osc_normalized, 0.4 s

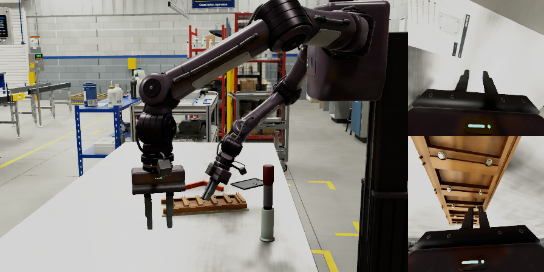R 473 -175 813, 44 21 -87, -46 89 -2, 11. L 520 483 976, 0 0 -100, 97 26 0, 31. Base. Camera 342 1362 1336, 9 -98 -19, -100 -9 -1

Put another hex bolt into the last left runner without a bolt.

[-0.140, -0.226, 0.082, -0.282, -0.057, 0.226, 0.80, 0.000, 0.002, -0.001, 0.000, 0.000, 0.000, 0.43, 0.000, 0.000, 0.000]
